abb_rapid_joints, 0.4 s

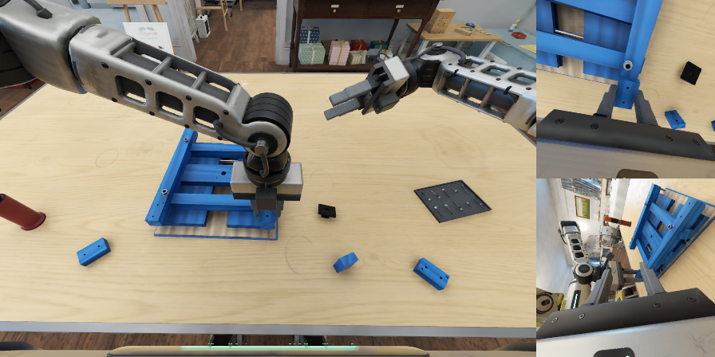R joints 79 44 -86 65 -20 84 -31, 489 -133 214, -28 93 -25, 47 -9 -88, 49. L joints 101 13 -110 114 -87 70 96, 322 2 87, 0 0 -100, -3 -100 0, 32. Torso joints 351. Base. Head 0 52. Camera 115 0 457, 61 0 -79, 0 -100 0
T_ROB_R: MoveAbsJ [78.7,43.6,-85.7,65.2,-19.7,83.7,-30.6], vmax, fine, tool0;
T_ROB_R: g_MoveTo 48.7;
T_ROB_L: MoveAbsJ [101.3,13.4,-110.4,113.9,-86.8,69.5,96.2], vmax, fine, tool0;
T_ROB_L: g_MoveTo 31.5;
Set_torso [350.8];
Set_base [0.0,0.0,0.0];
Set_head [0.1,52.1];

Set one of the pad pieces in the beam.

T_ROB_L: MoveAbsJ [101.1,13.4,-110.6,113.8,-87.1,69.4,96.3], vmax, fine, tool0;
T_ROB_L: g_MoveTo 0.2;
